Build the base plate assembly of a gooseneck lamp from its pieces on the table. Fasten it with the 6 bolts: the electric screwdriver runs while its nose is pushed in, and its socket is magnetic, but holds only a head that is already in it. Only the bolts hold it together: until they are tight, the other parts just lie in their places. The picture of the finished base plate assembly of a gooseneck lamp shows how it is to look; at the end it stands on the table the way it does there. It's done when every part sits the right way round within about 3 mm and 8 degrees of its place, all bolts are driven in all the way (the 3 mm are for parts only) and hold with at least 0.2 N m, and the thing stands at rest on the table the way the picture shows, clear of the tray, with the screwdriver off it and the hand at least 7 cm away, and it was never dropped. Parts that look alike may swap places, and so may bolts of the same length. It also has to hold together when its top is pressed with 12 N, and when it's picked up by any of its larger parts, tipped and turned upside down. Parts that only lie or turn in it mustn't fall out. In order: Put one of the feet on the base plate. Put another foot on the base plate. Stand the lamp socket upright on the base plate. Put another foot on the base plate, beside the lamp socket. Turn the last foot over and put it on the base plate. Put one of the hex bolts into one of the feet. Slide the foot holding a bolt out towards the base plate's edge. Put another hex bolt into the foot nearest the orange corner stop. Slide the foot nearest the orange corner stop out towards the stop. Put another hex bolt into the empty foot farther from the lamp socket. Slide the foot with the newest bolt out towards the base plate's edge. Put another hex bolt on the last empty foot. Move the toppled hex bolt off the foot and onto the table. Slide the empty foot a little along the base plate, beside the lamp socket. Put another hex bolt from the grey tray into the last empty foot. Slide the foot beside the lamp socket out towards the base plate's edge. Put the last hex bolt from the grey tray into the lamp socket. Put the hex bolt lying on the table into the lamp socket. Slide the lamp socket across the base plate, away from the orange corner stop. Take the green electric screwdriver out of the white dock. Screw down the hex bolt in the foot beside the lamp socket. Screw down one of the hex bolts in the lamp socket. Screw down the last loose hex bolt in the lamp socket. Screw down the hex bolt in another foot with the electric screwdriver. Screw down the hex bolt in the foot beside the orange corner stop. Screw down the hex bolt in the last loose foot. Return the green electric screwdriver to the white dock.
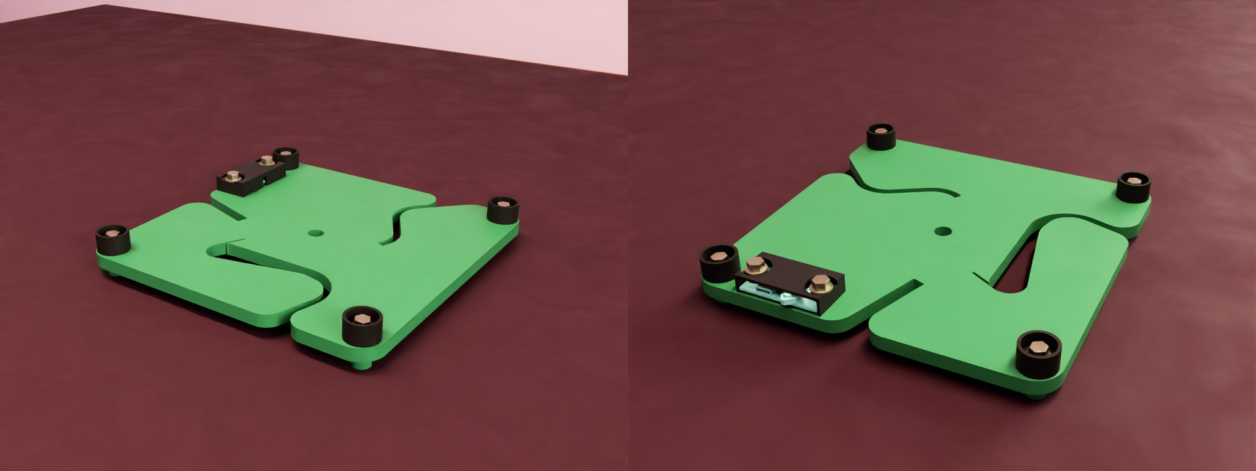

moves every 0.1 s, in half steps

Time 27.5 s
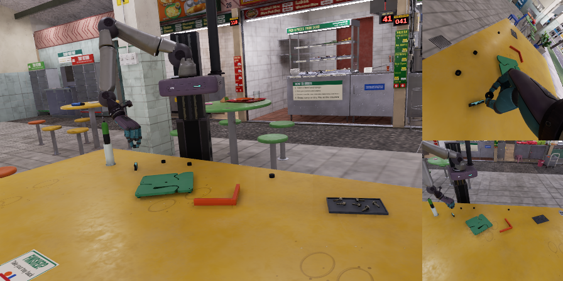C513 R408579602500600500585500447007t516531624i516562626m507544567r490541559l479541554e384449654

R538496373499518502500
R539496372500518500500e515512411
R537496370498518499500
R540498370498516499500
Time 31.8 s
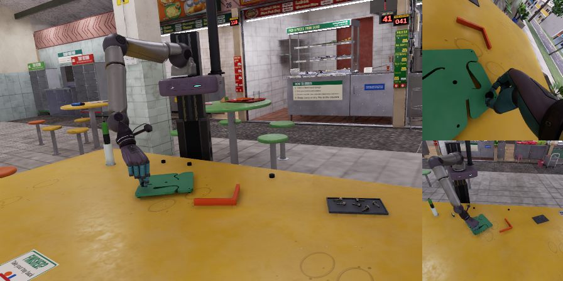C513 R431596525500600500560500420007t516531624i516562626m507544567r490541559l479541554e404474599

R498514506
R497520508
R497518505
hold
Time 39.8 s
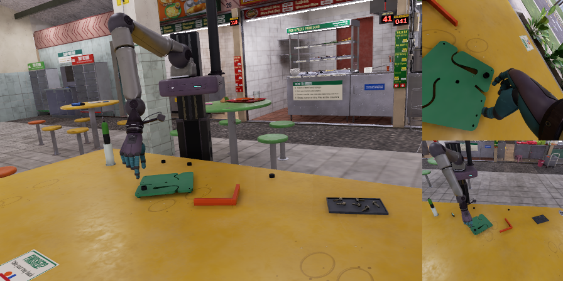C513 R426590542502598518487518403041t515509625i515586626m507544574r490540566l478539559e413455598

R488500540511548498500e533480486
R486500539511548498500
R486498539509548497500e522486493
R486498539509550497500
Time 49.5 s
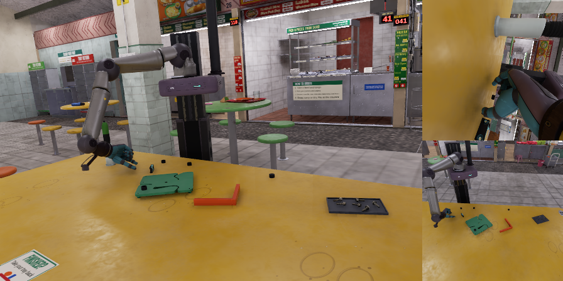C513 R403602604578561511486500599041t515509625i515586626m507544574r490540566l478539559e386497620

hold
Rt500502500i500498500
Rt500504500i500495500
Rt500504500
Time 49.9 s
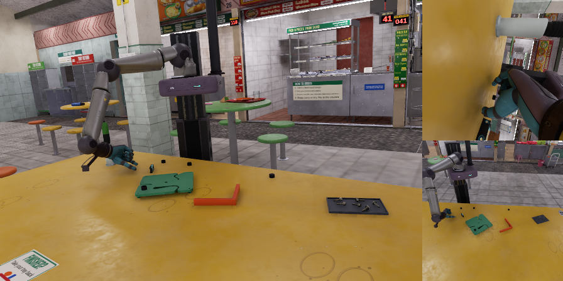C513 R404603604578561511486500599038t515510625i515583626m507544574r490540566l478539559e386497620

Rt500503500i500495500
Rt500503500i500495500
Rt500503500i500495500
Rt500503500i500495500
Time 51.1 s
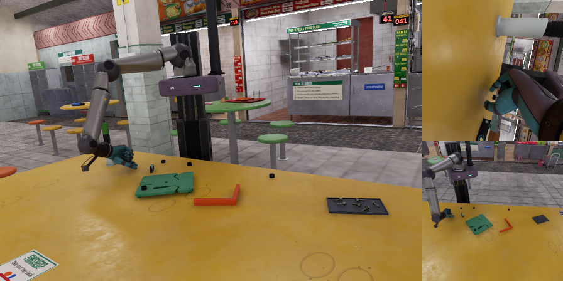C513 R404603604578561511486500599014t515525625i516564626m507544574r490540566l478539559e386497620

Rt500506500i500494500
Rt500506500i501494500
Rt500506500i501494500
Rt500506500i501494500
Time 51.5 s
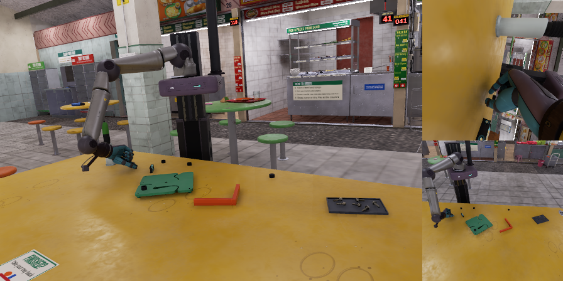C513 R404603604578561511486500599003t515532625i516557626m507544574r490540566l478539559e386497620

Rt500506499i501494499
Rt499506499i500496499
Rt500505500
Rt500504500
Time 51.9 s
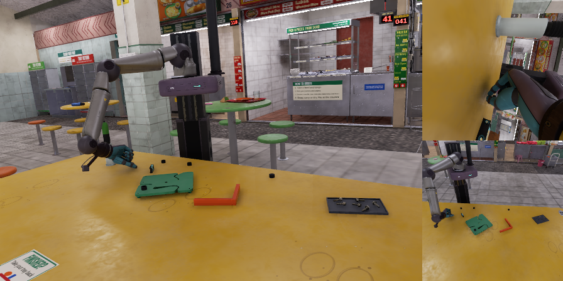C513 R404603604578561511486500599000t515538624i517552625m507544574r490540566l478539559e386497620

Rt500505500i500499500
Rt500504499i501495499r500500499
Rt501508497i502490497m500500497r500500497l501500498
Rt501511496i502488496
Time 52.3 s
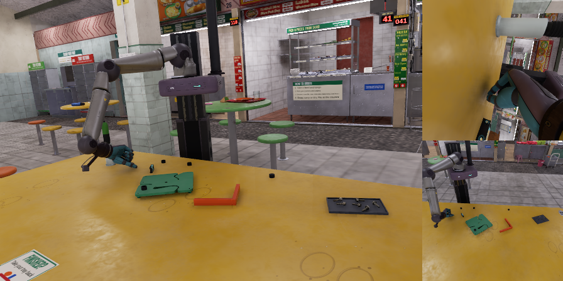C513 R404603604578561511486500599000t515540625i517551626m507544573r490540565l479539559e386497620

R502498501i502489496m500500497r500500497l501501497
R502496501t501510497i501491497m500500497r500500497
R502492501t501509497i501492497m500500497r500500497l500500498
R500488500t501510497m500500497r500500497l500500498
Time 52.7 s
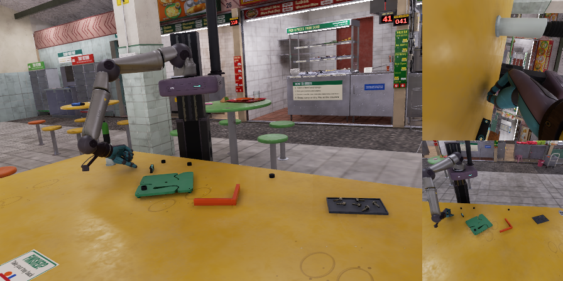C513 R404603604578561511486500599000t515540625i517550625m507544569r491540561l479540556e386497620

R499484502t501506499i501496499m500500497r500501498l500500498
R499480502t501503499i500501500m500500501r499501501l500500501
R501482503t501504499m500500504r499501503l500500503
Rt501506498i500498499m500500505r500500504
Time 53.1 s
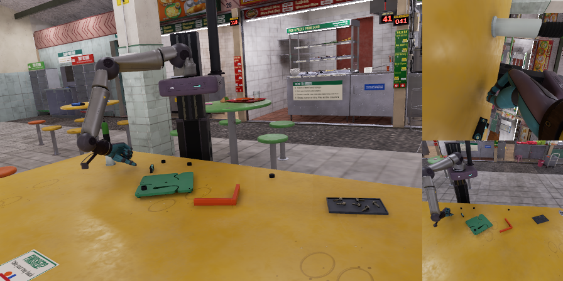C513 R403600604578561511486500599000t515539625i517550625m507544569r490541561l479540556e386495621

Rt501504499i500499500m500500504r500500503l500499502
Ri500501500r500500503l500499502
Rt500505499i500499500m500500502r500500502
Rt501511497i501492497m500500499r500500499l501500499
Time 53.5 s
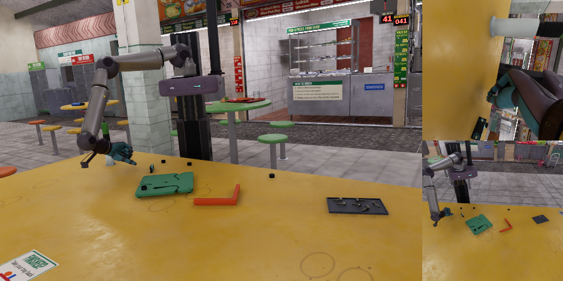C513 R403599604578561511486500599000t515539625i517551625m507543573r490540565l478539559e385494621

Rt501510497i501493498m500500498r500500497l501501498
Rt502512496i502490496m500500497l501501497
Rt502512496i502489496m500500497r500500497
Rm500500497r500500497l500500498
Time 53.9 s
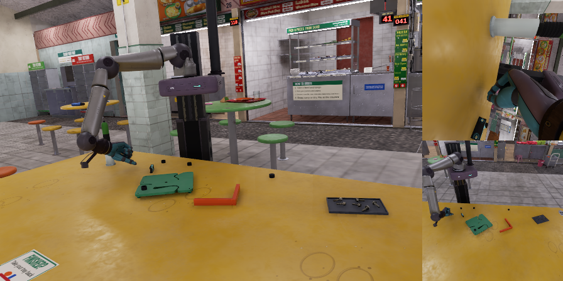C513 R403599604578561511486500599000t514541625i517551626m507544570r490540562l479540556e385494621

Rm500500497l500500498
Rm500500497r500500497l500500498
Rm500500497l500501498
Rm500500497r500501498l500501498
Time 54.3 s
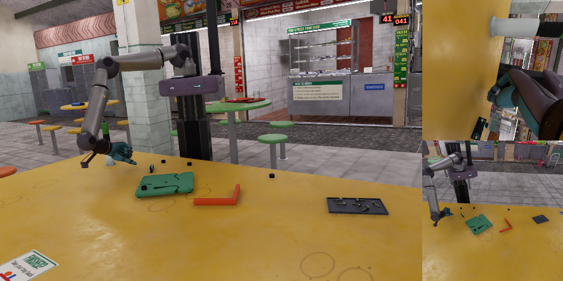C513 R403599604578561511486500599000t514542625i517551626m507544566r490540559l479540553e385494621

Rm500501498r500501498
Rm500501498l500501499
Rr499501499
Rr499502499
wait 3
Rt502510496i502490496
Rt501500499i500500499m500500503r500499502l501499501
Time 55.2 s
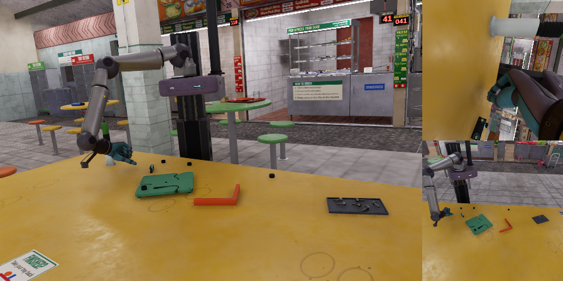C513 R403599604578561511486500599000t514542625i517551626m507545563r490543556l478542551e385494621

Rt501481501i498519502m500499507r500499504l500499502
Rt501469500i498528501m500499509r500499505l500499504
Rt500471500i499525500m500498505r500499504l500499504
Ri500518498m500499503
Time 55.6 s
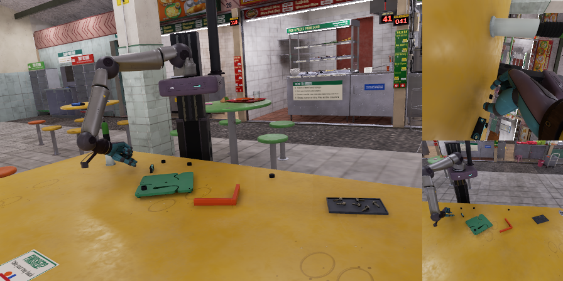C513 R403599604578561511486500599030t515515625i516576627m507543572r490541561l478540555e385494621

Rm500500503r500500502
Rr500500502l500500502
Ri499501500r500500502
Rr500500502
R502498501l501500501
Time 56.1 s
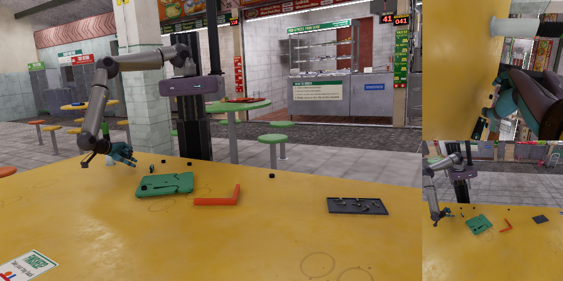C513 R403599604578561511486500599041t515508625i515585625m507543575r490541565l478540558e385494621

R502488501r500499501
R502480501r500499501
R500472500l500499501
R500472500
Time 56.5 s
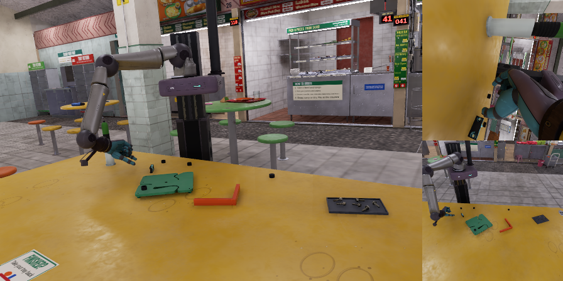C513 R403596604578562511486500599041t515508625i515585625m507543575r490540566l479539559e385492622

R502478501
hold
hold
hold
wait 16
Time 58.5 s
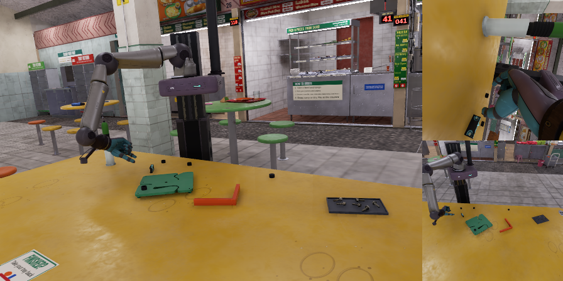C513 R403594604578561511486500599041t515508625i515585625m507543575r490540566l478539560e385490622

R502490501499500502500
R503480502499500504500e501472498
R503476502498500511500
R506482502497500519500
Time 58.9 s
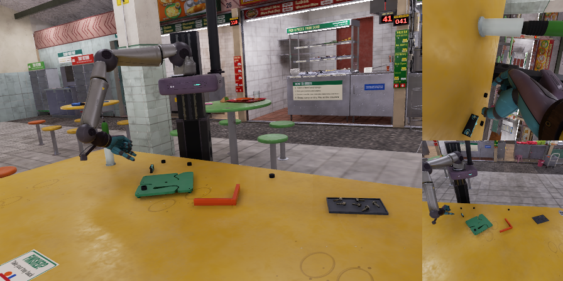C513 R403592604576564510486500599041t515508625i515585625m507543575r490540566l478539560e385487622

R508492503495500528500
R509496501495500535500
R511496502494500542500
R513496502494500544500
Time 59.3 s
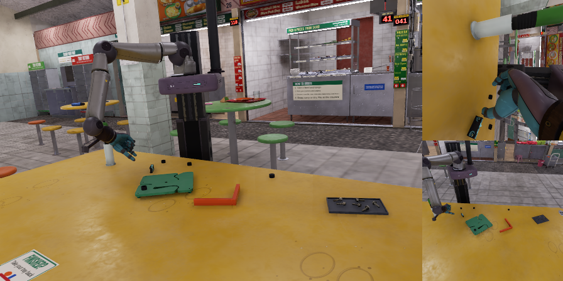C513 R404592604562578508486500599041t515508625i515585625m507543575r490540566l478539560e385478621

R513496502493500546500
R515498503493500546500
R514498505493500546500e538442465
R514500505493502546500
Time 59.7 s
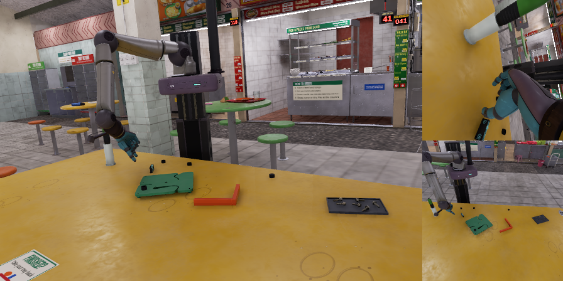C513 R405593604540591505486500599041t515508625i515585625m507543575r490540566l478539560e389468617

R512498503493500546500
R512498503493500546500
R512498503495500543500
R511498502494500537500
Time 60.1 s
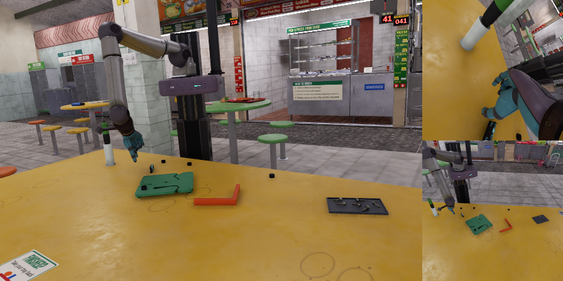C513 R406593605517599502486500599041t515508625i515585625m507543575r490540566l478539560e397461610

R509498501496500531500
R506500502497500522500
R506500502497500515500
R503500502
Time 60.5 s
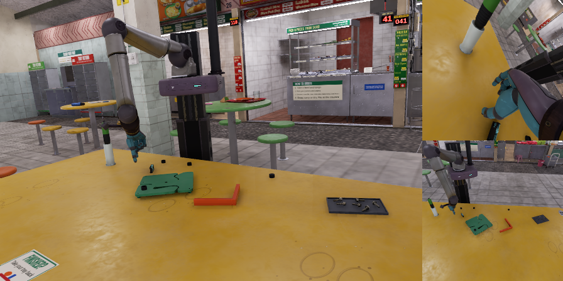C513 R407593604504600500486501599041t515508625i515585625m507543575r490540566l478539560e403458604

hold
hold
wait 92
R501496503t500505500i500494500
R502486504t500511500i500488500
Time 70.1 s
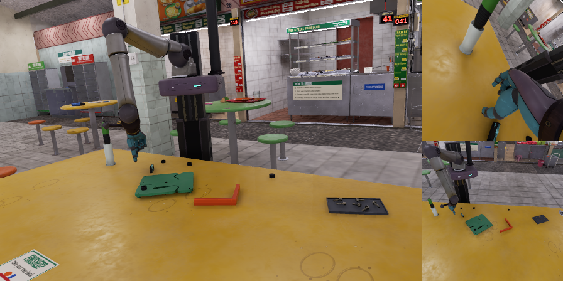C513 R407593605504600500486501599036t515511625i515581625m507543575r490540566l478539560e404458604

R507474507500502500500t500511500i500488500
R522476515500506500500t500509500i500495500
R540484522502510501500t500502500i500497500
R559500535501516503500t500502500
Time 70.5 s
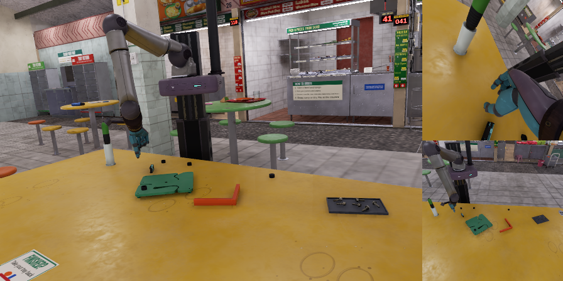C513 R410590607503600500490500599023t515520625i515573626m507543575r490540566l478539560e404455605

R575512543501520503500t500504499i501493499m500500499
R585522553501524503500t500501500i500499500m499500500
R592528557501526503500i500501500
R589528553501524503500
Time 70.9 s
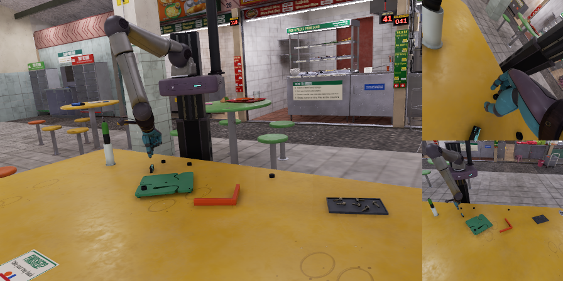C513 R424593615501600500503500600020t515522625i515571625m506543574r490540566l478539560e407457602

R582522543499522502500e525524471
R567516533499518502500
R550512526499514502500
R529506517
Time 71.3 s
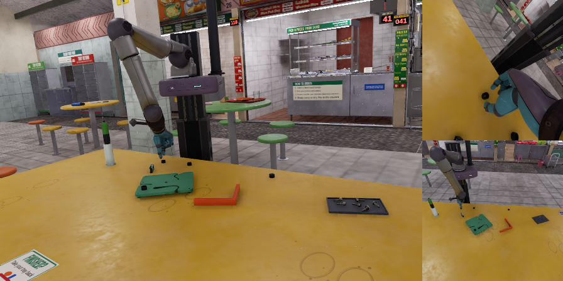C513 R434596620500600499512501599021t515521625i515572625m506543575r490540566l478539560e410460597

hold
R506500506
hold
hold
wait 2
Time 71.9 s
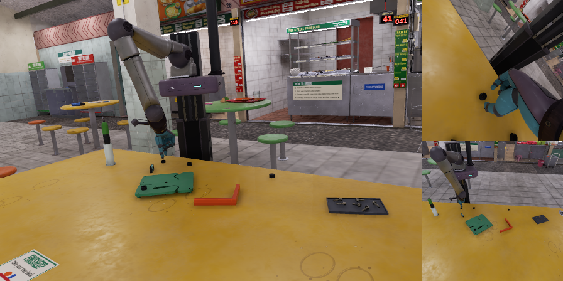C513 R435597621500600500513500599021t515521625i515572625m506543575r490540566l478539560e411461597

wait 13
R499502502
R497506501
R496510499
R494514501
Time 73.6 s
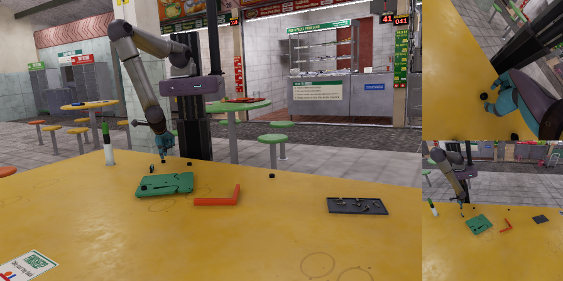C513 R435598621500600500513501599021t515521625i515572625m506543575r490540566l478539560e411461597

R494514501
R494514501
R497514501
R500514500
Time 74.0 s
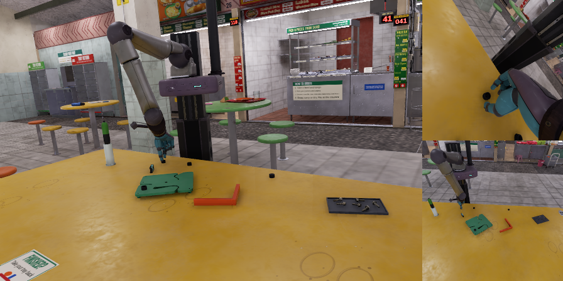C513 R434600621500600500513500599021t515521625i515572625m506543575r490540566l478539560e410464596

R500514500
R500514500
R499514502
R499514502
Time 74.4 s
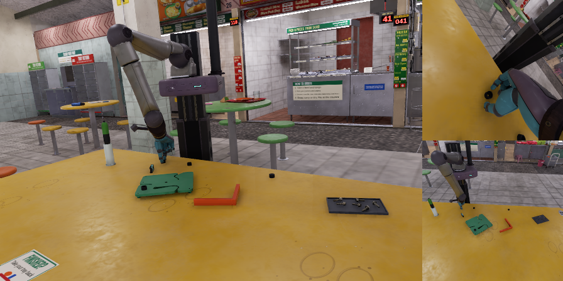C513 R434602620500600500513500599021t515521625i515572625m506543575r490540566l478539560e410466595

R499512502
R499510502
R501500503
hold
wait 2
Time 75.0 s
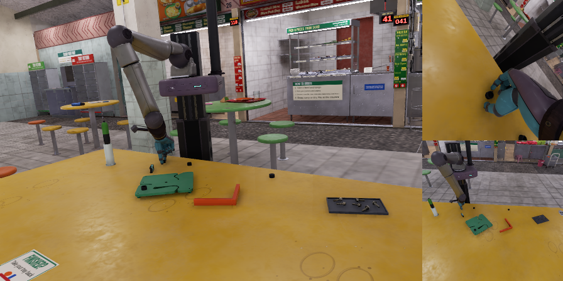C513 R434603621500600500513500599020t515522624i515571625m506543575r490540566l478539560e410467595

Rt500501499
Ri499501500
R500500500
hold
Rt500500501
Rt500503500i500496500
Rt500504500
Rt500505500i500495500
